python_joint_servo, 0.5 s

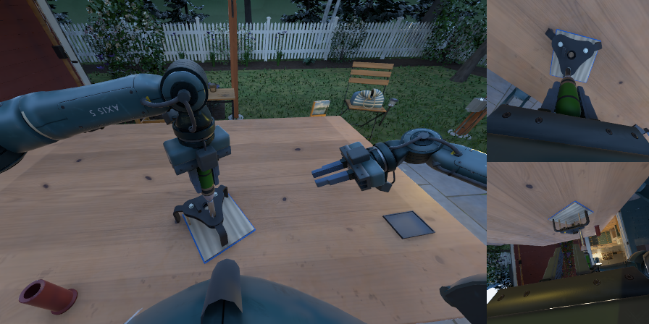R joints 43 80 -49 111 -43 58 -74, 403 -226 192, 10 86 -50, -99 11 -2, 21. L joints 95 26 -81 110 -82 99 -66, 380 54 223, 0 0 -100, 48 -88 0, 31. Torso joints 337. Base. Head -5 41. Camera 113 -7 513, 75 -6 -66, -8 -100 0
right.servo_j([0.751, 1.388, -0.847, 1.933, -0.758, 1.020, -1.287])
right.gripper.move(0.021)
left.servo_j([1.663, 0.452, -1.414, 1.923, -1.425, 1.730, -1.151])
left.gripper.move(0.031)
torso.move(0.337)
base.move(0.000, 0.000, 0.000)
head.move(-0.083, 0.717)

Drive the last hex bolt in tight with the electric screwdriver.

right.servo_j([0.755, 1.389, -0.847, 1.936, -0.764, 1.022, -1.281])
left.servo_j([1.655, 0.452, -1.422, 1.929, -1.435, 1.723, -1.148])
left.gripper.move(0.000)
